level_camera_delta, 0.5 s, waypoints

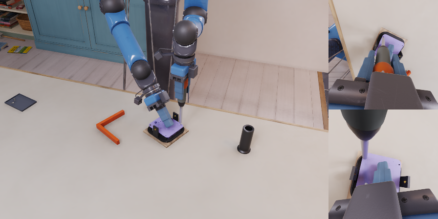R 18 755 864, 46 71 -53, -42 -35 -84, 0. L 64 623 878, 0 100 0, -49 0 -87, 37. Base. Camera 807, 0 62 78, 100 0 0

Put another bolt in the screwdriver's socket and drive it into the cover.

R501501499500500500502 L501498499500500500490 B500500500
